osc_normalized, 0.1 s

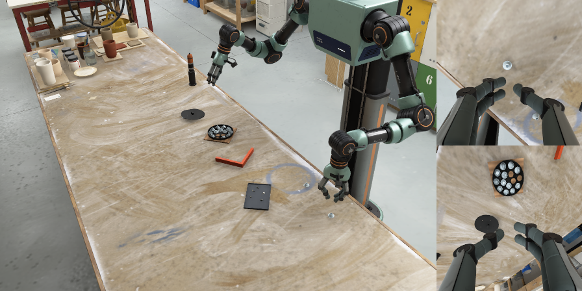R 503 -359 255, 36 -9 -93, 73 64 22, 16, tips 0 -17 146, 12 16 147, -12 16 147. L 410 403 76, 4 -3 -100, 76 -64 5, 12, tips 0 15 145, 12 -13 146, -12 -13 146. Base. Camera 1242 1251 1108, -34 -75 -57, -89 45 -6

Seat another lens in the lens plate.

[0.000, 0.000, 0.000, 0.000, 0.000, 0.000, 0.73, 0.000, 0.000, 0.000, 0.000, 0.000, 0.000, 0.000, 0.000, 0.000, 0.000, 0.000, 0.000, 0.000, 0.000, 0.000, 0.75, 0.000, 0.000, 0.000, 0.000, 0.000, 0.000, 0.000, 0.000, 0.000, 0.000, 0.000, 0.000]
